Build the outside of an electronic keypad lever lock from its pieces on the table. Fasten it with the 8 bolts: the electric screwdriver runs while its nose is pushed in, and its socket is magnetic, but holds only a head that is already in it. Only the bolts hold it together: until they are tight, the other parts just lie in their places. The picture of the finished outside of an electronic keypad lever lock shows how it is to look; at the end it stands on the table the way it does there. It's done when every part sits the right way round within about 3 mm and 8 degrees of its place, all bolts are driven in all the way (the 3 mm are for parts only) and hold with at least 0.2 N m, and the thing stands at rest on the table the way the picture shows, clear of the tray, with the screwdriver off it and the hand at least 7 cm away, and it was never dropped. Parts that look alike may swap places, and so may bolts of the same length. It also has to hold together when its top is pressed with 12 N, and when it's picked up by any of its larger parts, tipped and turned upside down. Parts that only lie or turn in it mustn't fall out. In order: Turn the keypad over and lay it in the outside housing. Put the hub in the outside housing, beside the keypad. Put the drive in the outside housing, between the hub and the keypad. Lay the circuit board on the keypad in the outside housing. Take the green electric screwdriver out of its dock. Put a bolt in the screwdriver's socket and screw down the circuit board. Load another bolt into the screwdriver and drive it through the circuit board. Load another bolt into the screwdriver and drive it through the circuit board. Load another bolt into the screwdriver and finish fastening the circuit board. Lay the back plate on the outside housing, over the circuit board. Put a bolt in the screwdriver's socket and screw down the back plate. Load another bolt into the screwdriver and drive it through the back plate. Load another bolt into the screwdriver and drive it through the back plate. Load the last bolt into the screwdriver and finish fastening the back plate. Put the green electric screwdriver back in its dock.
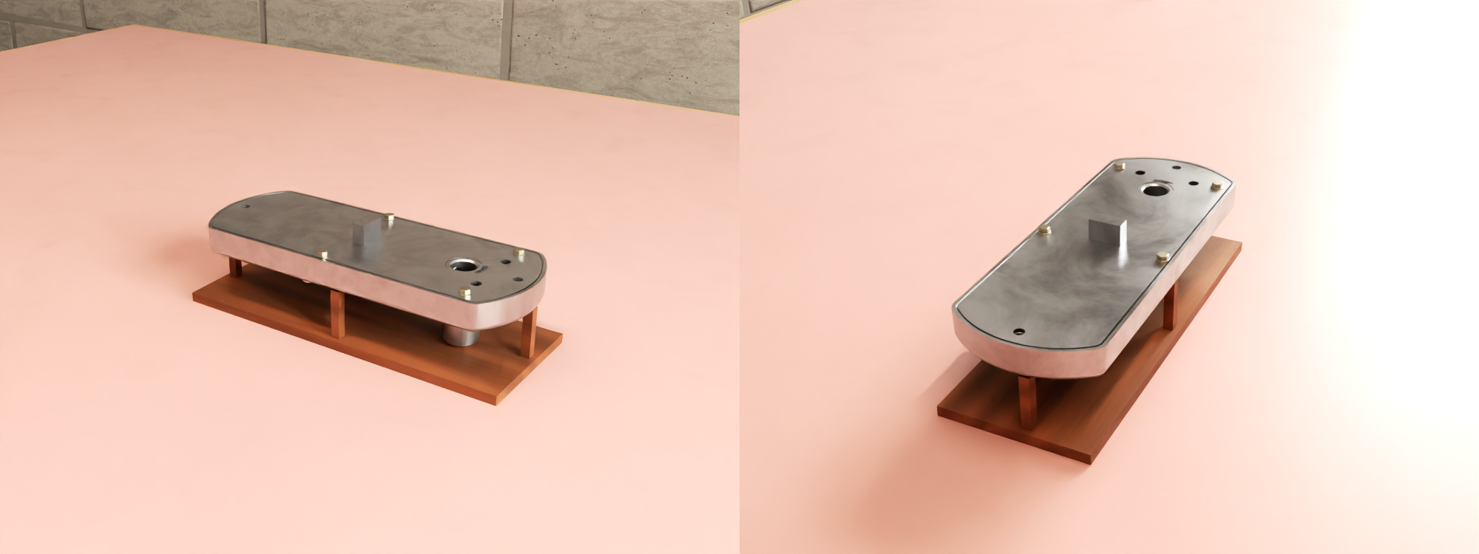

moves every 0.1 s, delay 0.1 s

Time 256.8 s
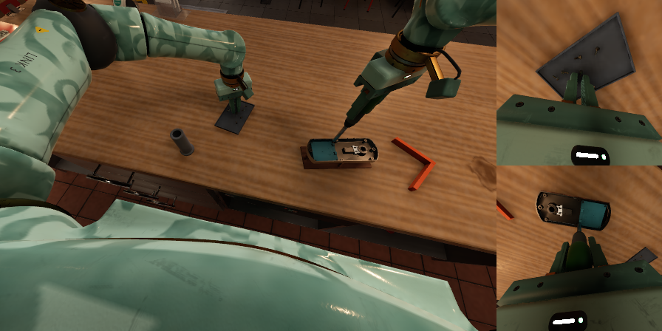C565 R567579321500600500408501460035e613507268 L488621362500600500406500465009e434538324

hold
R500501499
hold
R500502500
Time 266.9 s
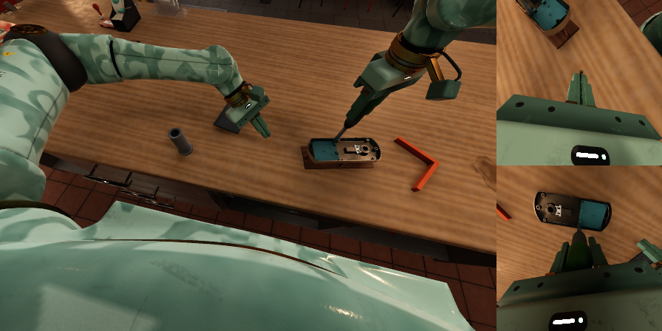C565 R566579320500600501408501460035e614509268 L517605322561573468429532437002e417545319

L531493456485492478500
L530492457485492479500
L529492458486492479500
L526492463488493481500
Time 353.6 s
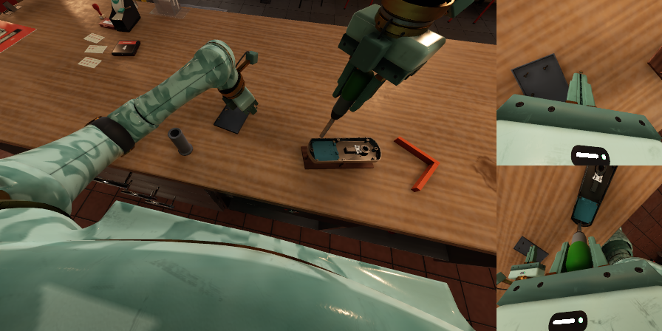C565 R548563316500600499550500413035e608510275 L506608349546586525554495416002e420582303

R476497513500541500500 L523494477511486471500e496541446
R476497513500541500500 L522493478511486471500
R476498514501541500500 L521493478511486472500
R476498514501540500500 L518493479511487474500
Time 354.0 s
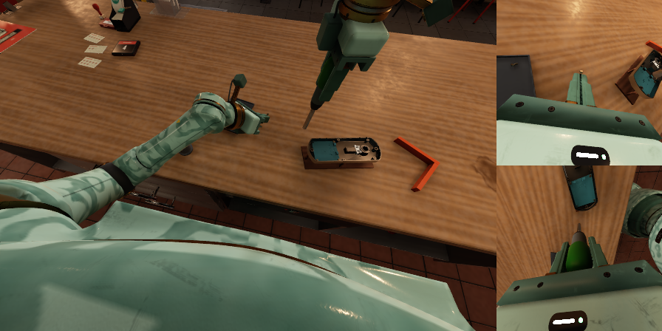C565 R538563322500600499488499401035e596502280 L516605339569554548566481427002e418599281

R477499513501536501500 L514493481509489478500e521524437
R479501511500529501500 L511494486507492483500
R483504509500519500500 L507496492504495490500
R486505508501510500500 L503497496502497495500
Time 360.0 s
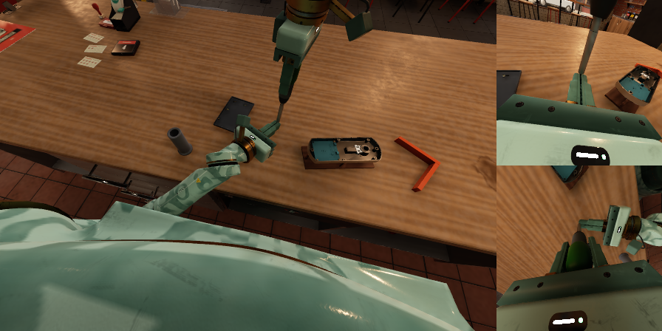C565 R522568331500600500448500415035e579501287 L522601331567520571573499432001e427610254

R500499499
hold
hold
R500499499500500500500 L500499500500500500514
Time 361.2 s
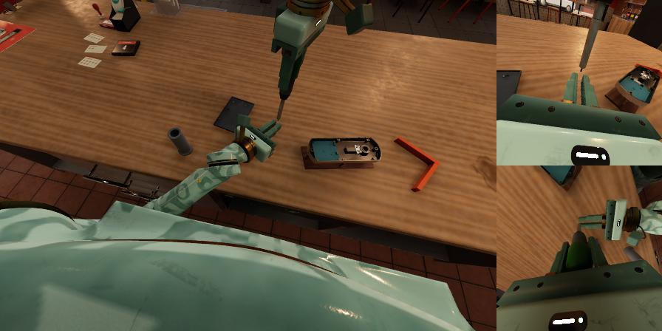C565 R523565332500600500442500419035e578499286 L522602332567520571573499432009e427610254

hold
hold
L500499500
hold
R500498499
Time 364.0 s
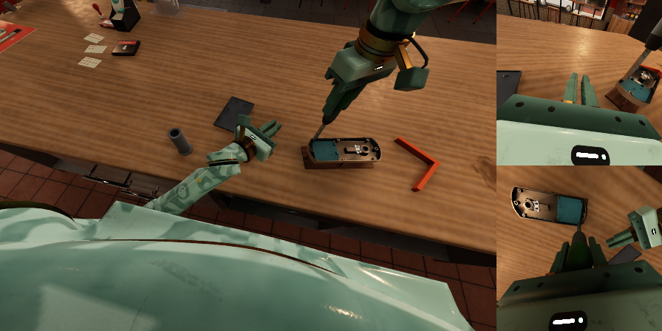C565 R550574319499600500408499460035e601497273 L522602332567520571573499432009e427610254

hold
R499499499
hold
hold
hold
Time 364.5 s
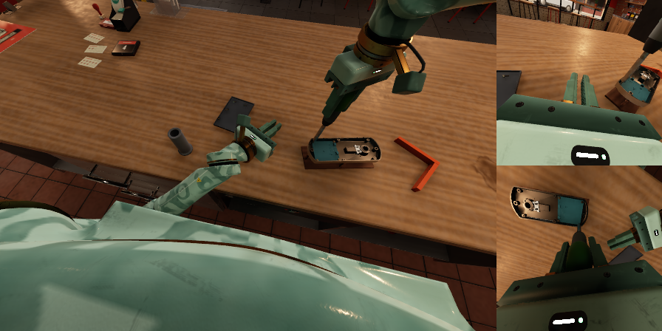C565 R550575319499600500408500460035e602497273 L522602332567520571573499432009e427610254

hold
hold
hold
hold
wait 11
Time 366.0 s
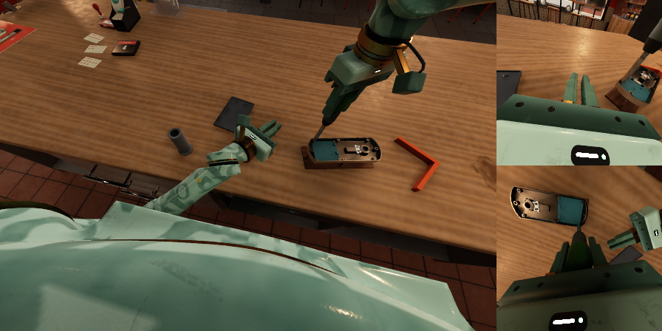C565 R550575319499600500408500460035e602497273 L522602332567520571573499432009e427610254

R500499500
R500500500
hold
R500500499
R500500499
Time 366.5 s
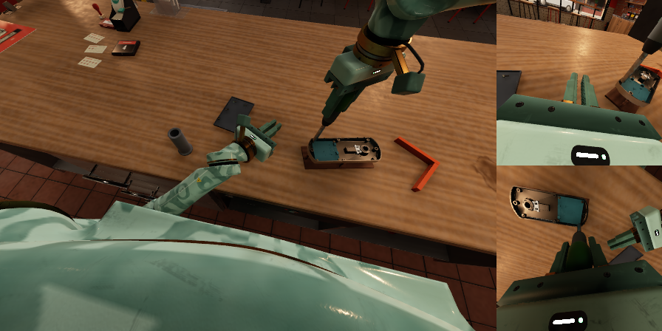C565 R550576320499600500408500460035e602497273 L522602332567520571573499432009e427610254

R500500499
R500501500
R500501500
R500500499
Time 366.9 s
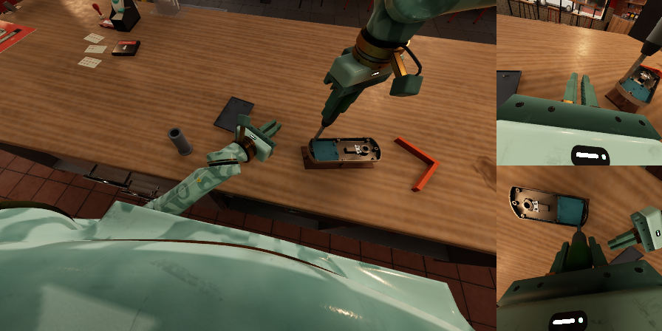C565 R550577320499600500408500460035e602498273 L522602332567520571573499432009e427610254

R500500499
hold
hold
hold
R500499499
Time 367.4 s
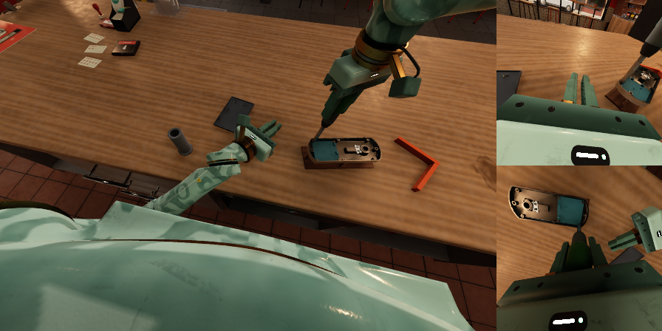C565 R551577319499600500408500460035e602498274 L522602332567520571573499432009e427610254

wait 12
R499499500
R499500499
R498501499
R498500499500501500500
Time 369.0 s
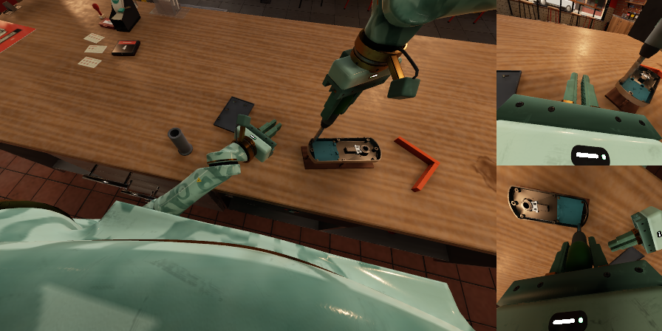C565 R550578319500600500408500460035e602498274 L522602332567520571573499432009e427610254

hold
R501499500
R502500500
R503500500
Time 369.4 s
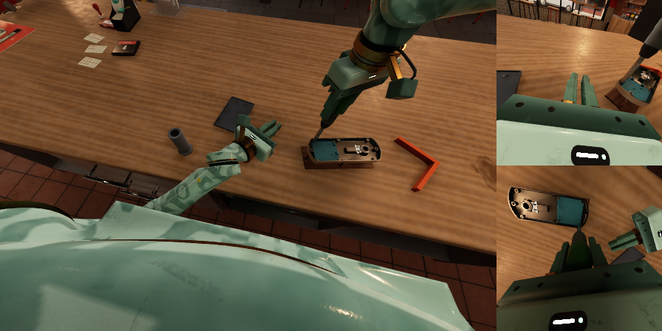C565 R550578319500600500408500461035e601498274 L522602332567520571573499432009e427610254

R502499500
R500499498
R499499497
R499499499
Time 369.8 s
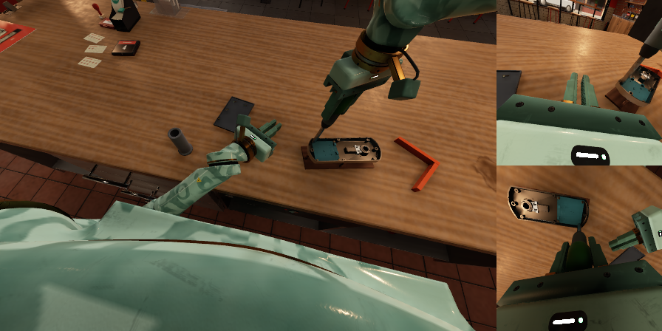C565 R551578319499600501408499461035e602499273 L522602332567520571573499432009e427610254

R499500501
R498500502
hold
R500499499
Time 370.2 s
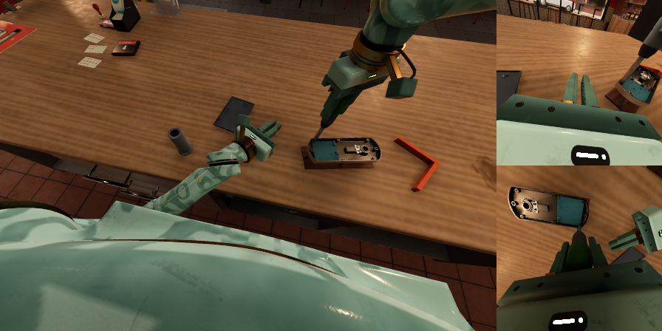C565 R550578320500600500408500461035e601499274 L522602332567520571573499432009e427610254

hold
R500499499
hold
hold
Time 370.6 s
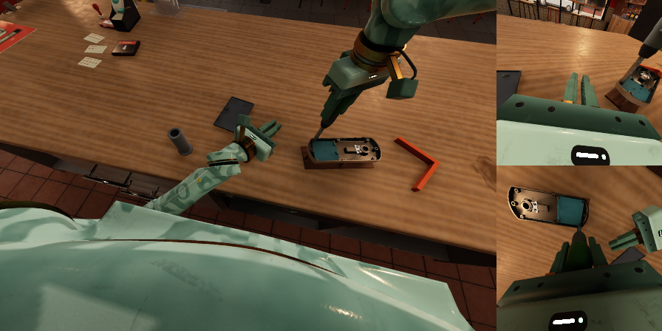C565 R550578320500600500408500461035e602499274 L522602332567520571573499432009e427610254

hold
R500499499
R500500499
R500501499
R500502499
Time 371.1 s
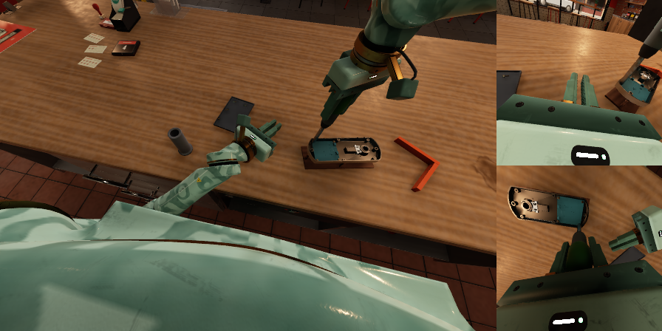C565 R551578320500600501408500461035e602499274 L522602332567520571573499432009e427610254

hold
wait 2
Re509519504
R500502499 L499499499
R500503500 L497500497
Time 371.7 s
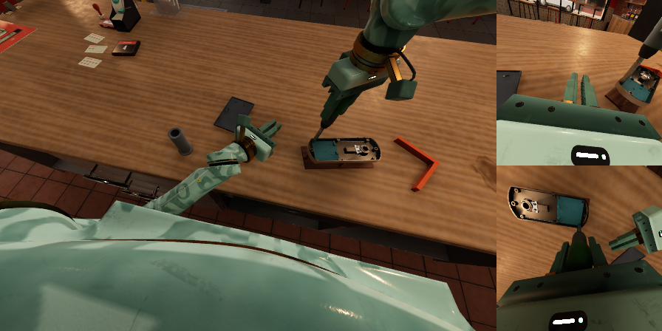C565 R551578320500600501408500461035e603502275 L522602332567520571573499432009e427609254

L495499495
L494494495500501500500
R500503499 L492491497499501501500
L489487501496502501500
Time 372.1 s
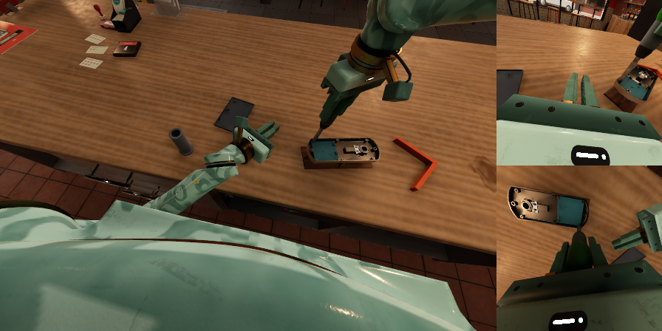C565 R551579320500600500408500461035e604504276 L520602331568520571573499431009e425609254

L486484506491503501500
L484482512486505502500
L482483514483507503500
L478484513479508504500e475472550
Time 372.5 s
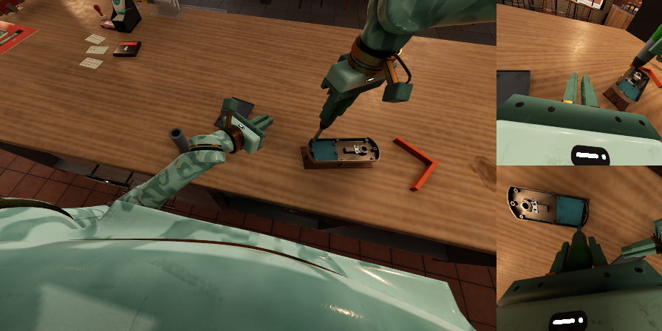C565 R551580320500600501408500461035e604505276 L514595333570530564569491428009e417605265

R500503499 L475484512476509505507
L474485512476509505500
L476486512477507505506
L482488512477504506500
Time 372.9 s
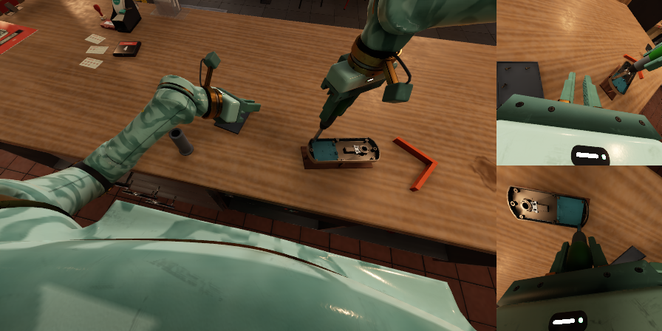C565 R551580320500600501408500461035e604505275 L504589339574553541561471426016e405590286

L490493512479500508507
R500503499 L500499513483495510500
L509505512485490512507
L517510511486486515500
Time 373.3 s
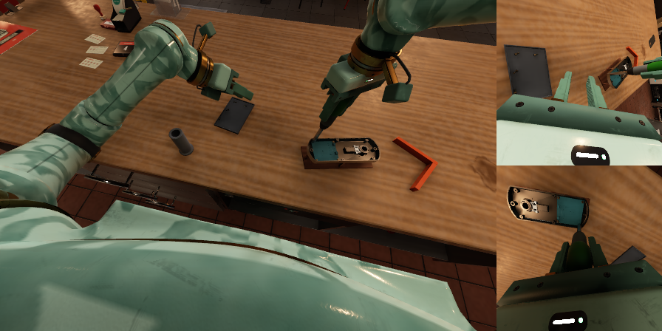C565 R551580320500600501408500461035e604505275 L500586344567571522566457438029e405577300

L522513511488484516500
L523513512489484516500
L522512511489484517500
R500503499 L521512510489483517500
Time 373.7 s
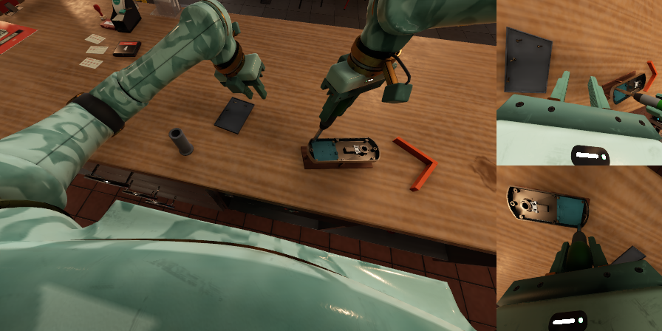C565 R551580320500600501408500461035e604505275 L508591349544588518586464464036e422569313

L522512509489483516500
L522511509489484516500
L520510508490486514500
L518508506492488512500
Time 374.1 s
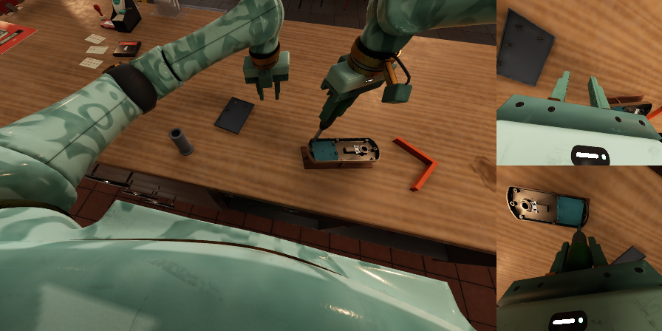C565 R551580320500600501408500461035e604505275 L518597354516598509599485492036e445559320

L513505504495491509500
R499503499 L508503502497494505500
L504502500498497502500
L502501500500499501500
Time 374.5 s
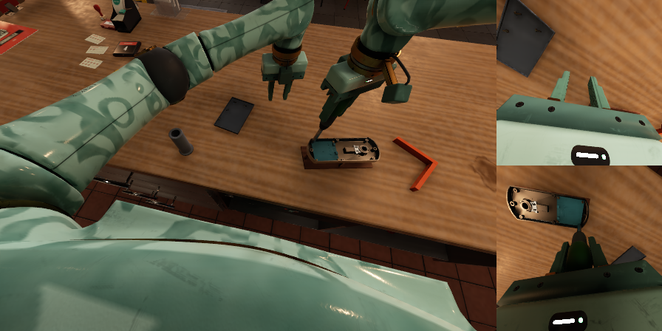C565 R551580320499600501408500461035e604505276 L523599356501600501600499507036e461552319

L501500500
hold
R500503499
hold
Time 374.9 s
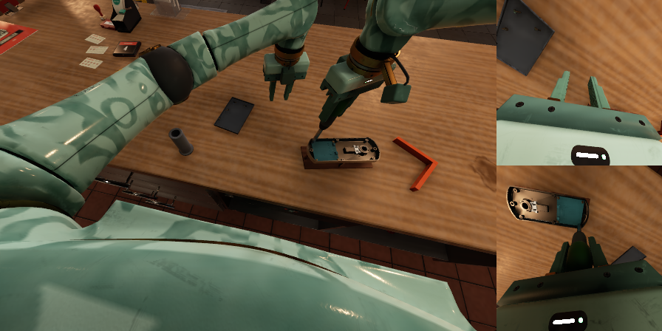C565 R551580320500600501408500461035e604505276 L524600356500600500600500509036e463552319

hold
hold
hold
hold
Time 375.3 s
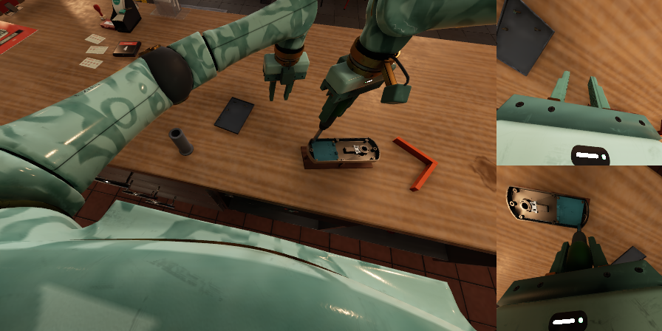C565 R551580320500600501408500461035e604505276 L524600356500600501600500509036e463552319

R500503499
hold
hold
hold
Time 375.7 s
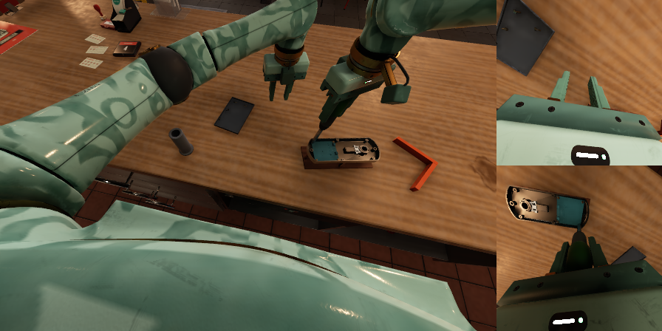C565 R551581320500600501408500460035e604505276 L524600356500600500600500509036e463552319

hold
R500503499
hold
hold
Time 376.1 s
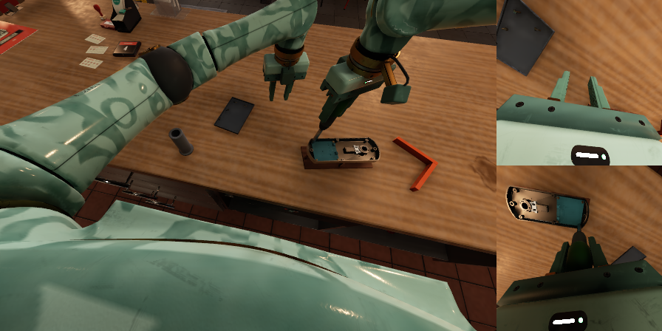C565 R551581320500600501408500461035e604505276 L524600356500600500600500509036e463552319

hold
hold
hold
hold
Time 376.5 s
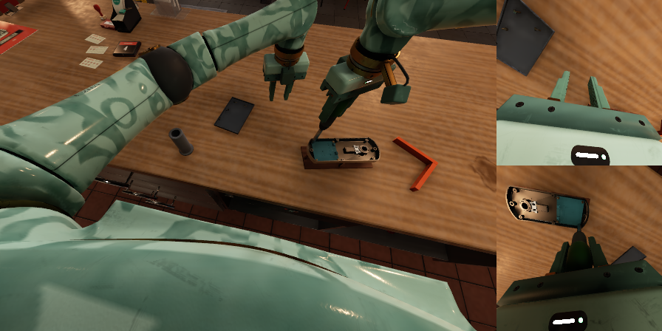C565 R551581320500600501408500461035e604505276 L524600356500600500600500509036e463552319

hold
hold
hold
hold
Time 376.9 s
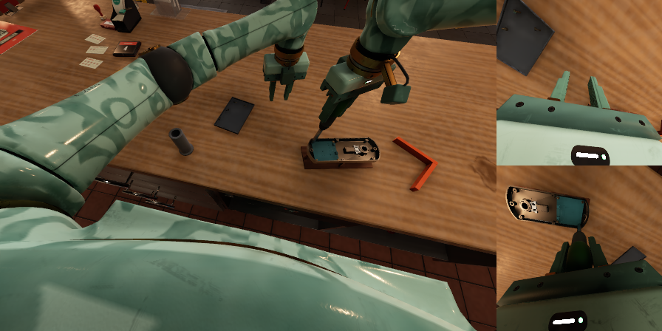C565 R551581320500600501408500461035e604505276 L524600356500600500600500509036e463552319

hold
hold
hold
R500501499499499500500
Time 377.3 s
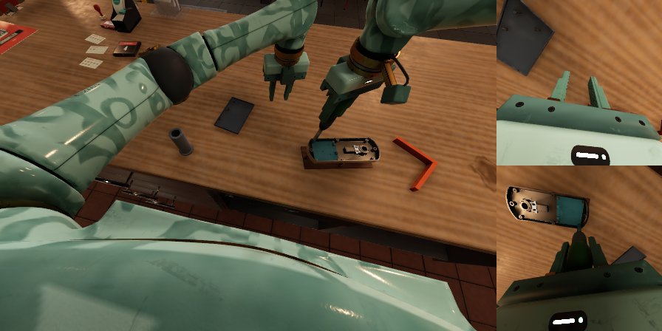C565 R551581320500600501408500461035e604505276 L524600356500600500600500509036e463552319

R500500500499498500500
R500500499500497500500
R500499499
R500498499500499500500
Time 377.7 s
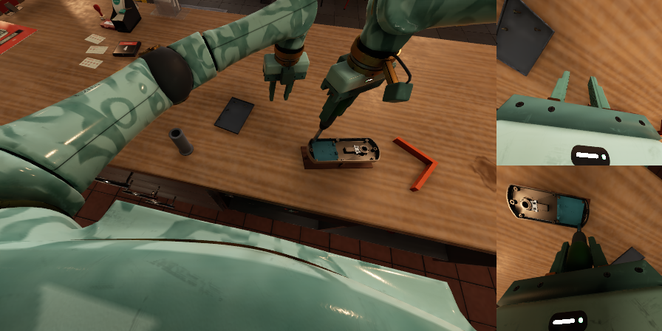C565 R551580320500600500409500459035e604505276 L524600356500600500600500509036e463552319

R500498500
R500497499
R500496499
hold
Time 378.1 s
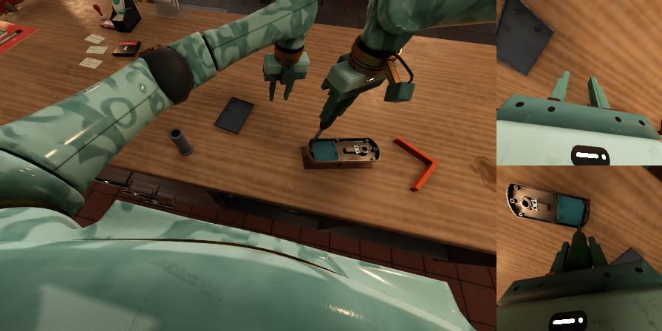C565 R551580320500600500410500457035e605505275 L524600356500600500600500509036e463552318

R499497500
R499498500
hold
hold
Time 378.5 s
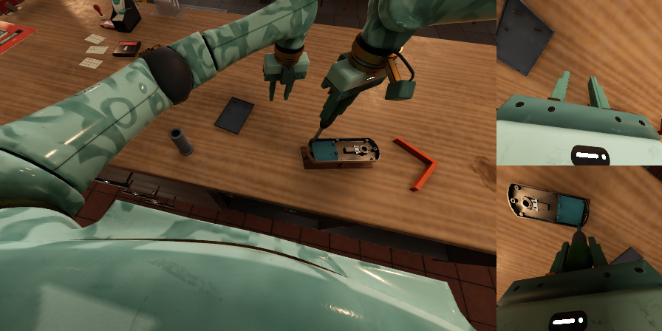C565 R550579320500600500410500457035e604505275 L524600356500600500600500509036e463552319

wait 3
R500498499
R500494499
R500489499
R501483499
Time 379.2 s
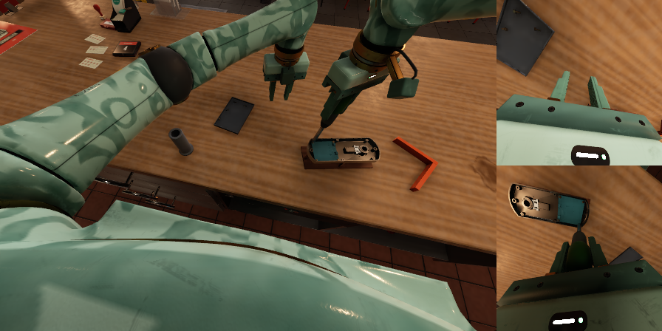C565 R551578320500600500410500457035e604504275 L524600356500600500600500509036e463552319

R506480499
R514481497
R523485496
R532491495500499500500
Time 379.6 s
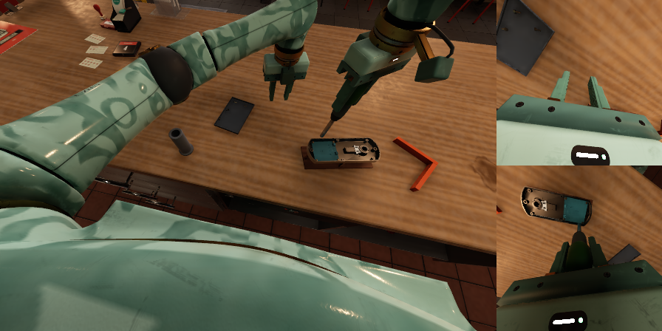C565 R555570319500600501410500457035e606501271 L524600356500600500600500509036e463552319

R538495494
R541497493
R540497493
R536497494
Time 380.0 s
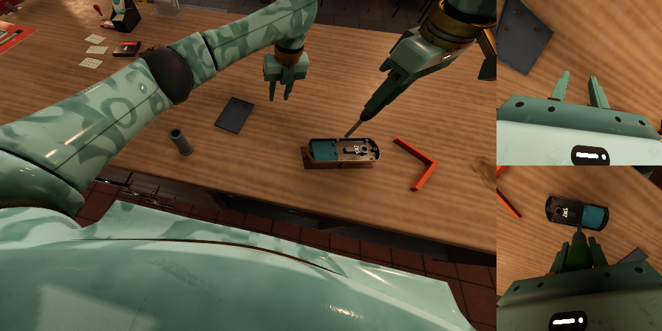C565 R572568317499600501410499457035e616503262 L524600356500600500600500509036e462552319

R528497496
R519498497500499499500
R510499498
hold
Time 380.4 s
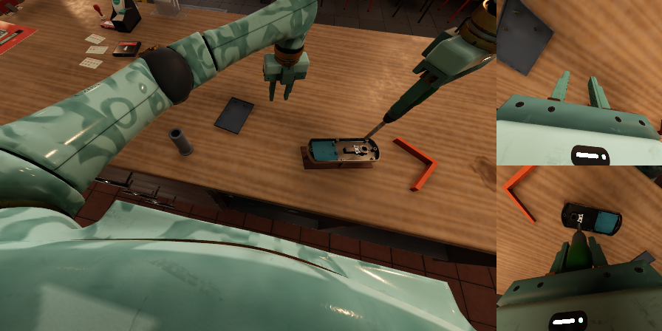C565 R583568316500600501410500456035e622506255 L524600356500600500600500509036e462552319

R500498499
hold
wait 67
B500498500
B500495500
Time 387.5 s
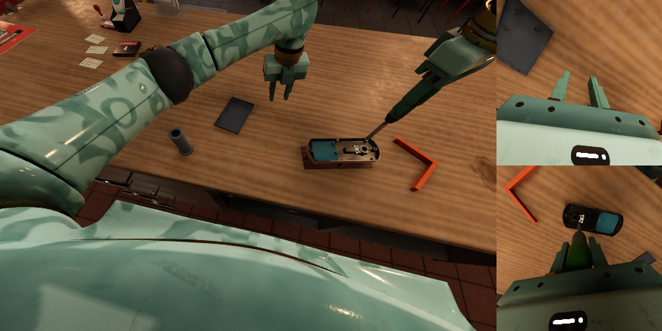C565 R584568315500600500410500456035e623506254 L524600356500600500600500509036e462552319

B500492500
B500488500
B500484500
B500481500
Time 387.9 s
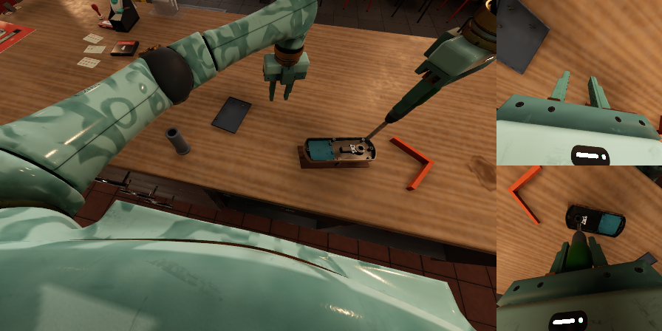C565 R584568315500600500410500456035e623506254 L524600356500600500600500509036e463552318

B500478500
B500474500
B500470500
B500466500
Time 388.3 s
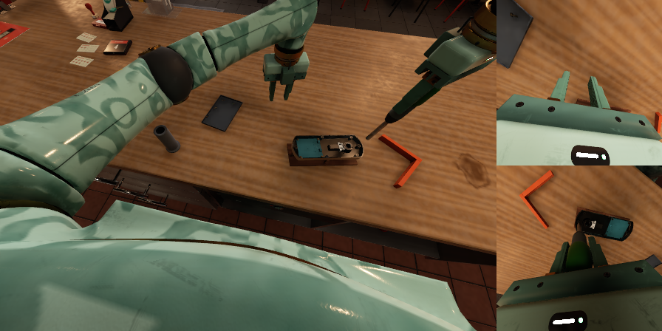C565 R584568315500600500410500456035e623506254 L524600356500600500600500509036e463552318

B500464500
B500460500
B500458499
B500455500
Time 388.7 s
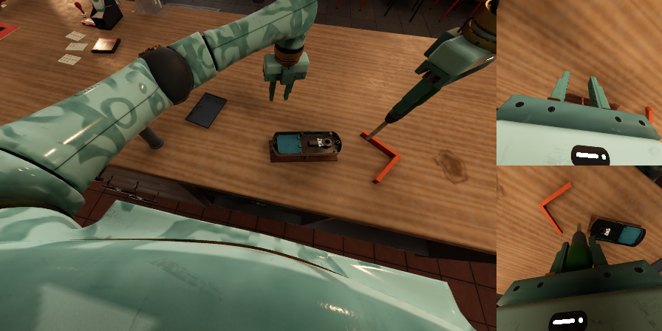C565 R584568315500600500410500456035e623506254 L524600356500600500600500509036e463552318

B501452500
B501449500
B500448500
B500446500
